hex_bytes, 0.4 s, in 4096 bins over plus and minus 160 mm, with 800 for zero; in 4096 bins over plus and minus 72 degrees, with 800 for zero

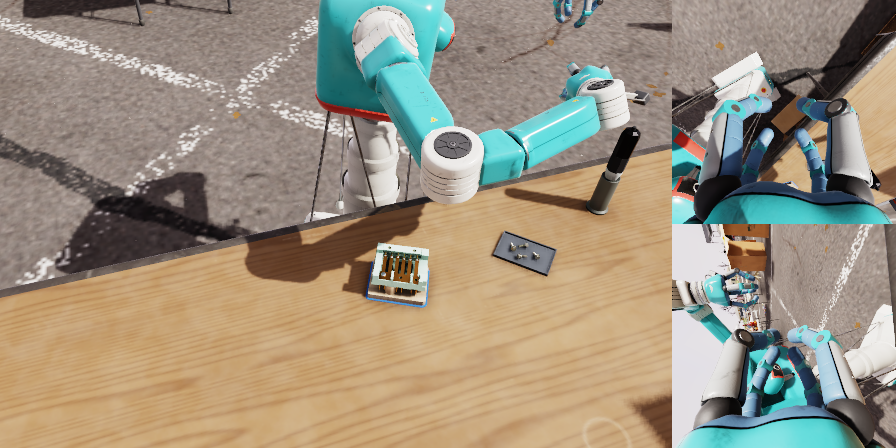R 490 635 1000, 19 36 91, -75 66 -11, 17, tips 0 -15 123, 15 0 123, 0 15 123, -15 0 123. L 562 648 1292, 2 100 2, 99 -2 12, 41, tips 0 27 123, 27 0 123, 0 -27 123, -28 0 123. Base. Camera 922, 1 72 69, 100 -1 0

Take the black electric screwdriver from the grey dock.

8777A27DF7748837D398D8007208038E18007FF8008D7806729800806800800800800800800AC6800800800800800800800800800800800800800800800
